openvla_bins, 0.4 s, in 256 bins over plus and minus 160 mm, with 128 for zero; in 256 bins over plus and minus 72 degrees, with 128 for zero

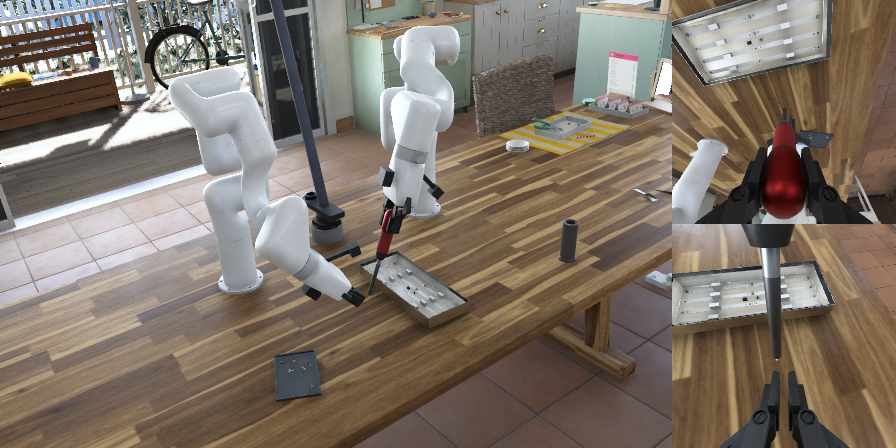R 41 171 1474, 70 51 50, 33 39 -86, 8. L 128 -10 1433, -24 91 34, 30 40 -86, 35. Camera 920, -8 -88 -46

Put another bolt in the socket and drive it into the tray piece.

96 143 87 102 109 147 26 129 118 131 126 140 131 0
